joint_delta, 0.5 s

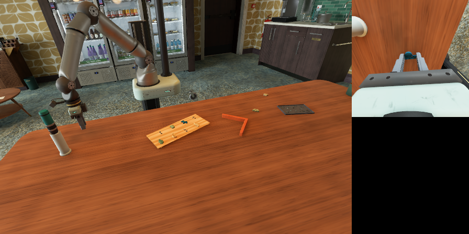R joints 61 39 15 107 -15 36 -135, 367 -381 46, 0 0 -100, -99 -15 0, 32. Torso joints 475. Base. Camera 1217 -42 522, -84 15 -53, 23 97 -8

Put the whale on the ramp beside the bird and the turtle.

R350444420558591485864497
